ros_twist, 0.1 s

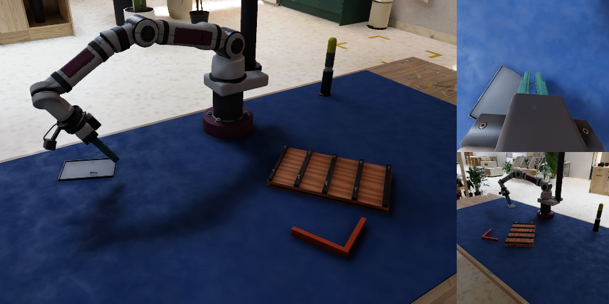R 85 -418 63, 1 52 -85, 100 5 4, 10. Camera 1036 -634 653, -72 44 -53, 52 85 1

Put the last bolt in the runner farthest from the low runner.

twist: {linear: {x: -0.050, y: -0.074, z: -0.004}, angular: {x: -0.12, y: 0.08, z: -0.70}}
gripper: {position: 0.010}
